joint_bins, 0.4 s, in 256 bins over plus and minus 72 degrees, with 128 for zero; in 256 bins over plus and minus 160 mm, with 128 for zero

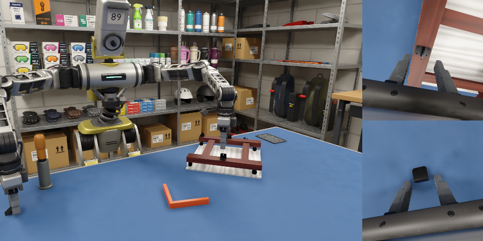R joints 90 56 -119 65 -77 63 88, 492 -449 18, 0 0 -100, -99 -16 0, 44. L joints 99 33 -116 56 108 -76 64, 581 300 124, 1 1 -100, -71 71 0, 46. Torso joints 368. Base. Camera 1395 -386 507, -83 49 -26, 51 86 1

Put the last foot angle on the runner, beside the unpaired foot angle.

127 127 128 127 128 127 128 94 128 128 128 128 128 128 128 107 128 128 128 128
